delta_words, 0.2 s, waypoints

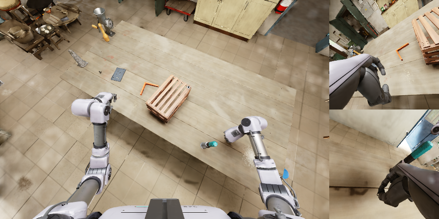R 447 790 88, 15 99 5, -85 15 -51, 0, tips 15 35 124, 21 54 125, 5 45 63, -12 43 56, -28 40 51. L -321 631 277, -4 100 0, -11 0 -99, 13, tips 16 -26 108, 23 -66 110, 5 -44 74, -11 -40 66, -27 -38 59. Base. Head 0 69. Camera 868, 0 93 36, 100 0 0

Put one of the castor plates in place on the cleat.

R left 2 away 1 tipaway 0t502509497i499490496m500500500r500500500l500500500 L left 2 up 1 away 1 tipaway 0 open 1t500501500i500499499r500500500l500500500 B547533500
